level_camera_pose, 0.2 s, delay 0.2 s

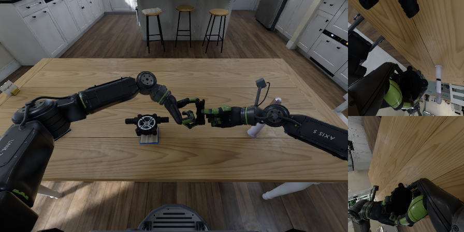R 103 391 343, -100 -1 0, -1 80 60, 58, tips 15 -1 125, 15 97 126, 6 45 63, -10 43 56, -22 42 51. L 99 390 341, 100 2 2, 0 -78 62, 22, tips 17 -22 106, 17 -72 107, 6 -45 62, -10 -43 56, -22 -42 51. Base. Head 0 50. Camera 591, 0 77 64, 100 0 0
R526598336400499500499580560058t500500500i500500500m500500500r500500500l500500500 L525597335600502502500422562022t500500500i500500500m500500500r500500500l500500500 B500500500 E500500

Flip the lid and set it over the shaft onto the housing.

R526598336400499499499580560043t500523501i501477502l501500501 L525597335600502502500422562031t498507501i499493500m500501505r500501504l500501503
